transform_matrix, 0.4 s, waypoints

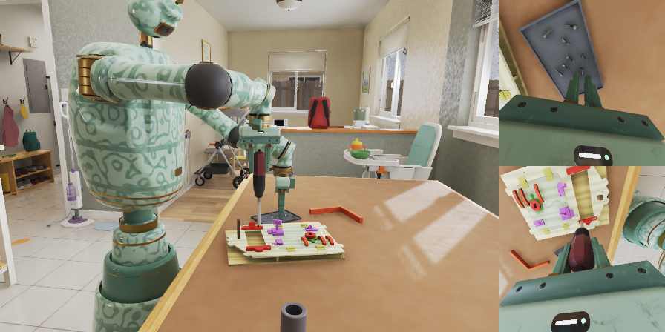R 426 -71 213, 0 0 -100, -96 -27 0, 34. L 483 113 29, -1 0 -100, -8 100 0, 11. Base. Camera 536 -992 410, -15 97 -20, 99 15 0
right matrix: 0.268 -0.963 0.003 0.426 -0.963 -0.268 0.004 -0.071 -0.003 -0.004 -1.000 0.213; gripper: 0.034
left matrix: -0.997 -0.083 -0.006 0.483 -0.083 0.997 -0.002 0.113 0.007 -0.002 -1.000 0.029; gripper: 0.011
base: 0.000 0.000 0.000

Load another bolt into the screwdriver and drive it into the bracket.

right matrix: 0.268 -0.963 0.004 0.426 -0.963 -0.268 0.004 -0.071 -0.003 -0.004 -1.000 0.207; gripper: 0.024
left matrix: -0.997 -0.082 -0.006 0.483 -0.082 0.997 -0.002 0.113 0.006 -0.001 -1.000 0.029
